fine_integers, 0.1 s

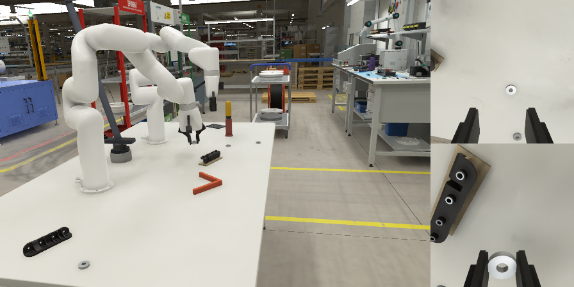R 356 35 105, 7 17 -98, -98 -16 -9, 26. L 412 228 225, -1 0 -100, -28 96 0, 44. Camera 764 -1432 507, -20 94 -27, 98 19 -4
35575,3531,10518,-22702,19146,837,2597,41234,22755,22475,4503,-31032,-10,4397

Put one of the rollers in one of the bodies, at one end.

39206,4337,11126,-19610,20890,1677,1462,43567,24342,18167,6151,-30809,78,4394
